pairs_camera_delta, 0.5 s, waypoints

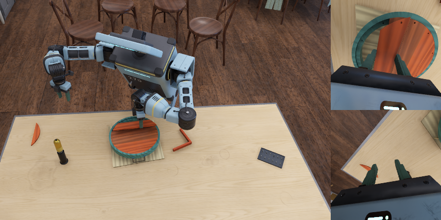R -601 -75 1787, -3 70 72, 91 31 -26, 49. L -153 78 1844, -2 74 67, 19 66 -73, 52. Base. Camera 1495, 3 -70 -71

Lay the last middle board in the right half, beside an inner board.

R: position x=+0 y=+0 z=+0 | L: position x=-15 y=+0 z=+36 rotation rx=+0.3 ry=-1.7 rz=-1.2 grip=-11
